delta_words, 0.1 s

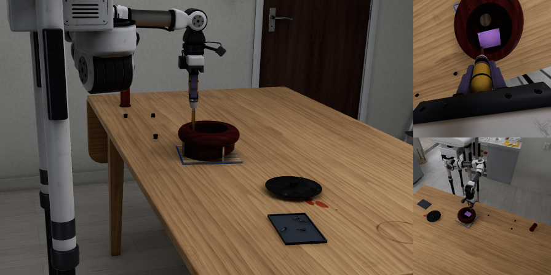R -31 391 1759, 0 100 1, 17 1 -99, 29. Base. Camera 1347, 1 29 96, 100 -3 0

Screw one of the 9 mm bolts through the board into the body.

R left 1 down 4 away 1 tipaway 0 close 12 B500500500
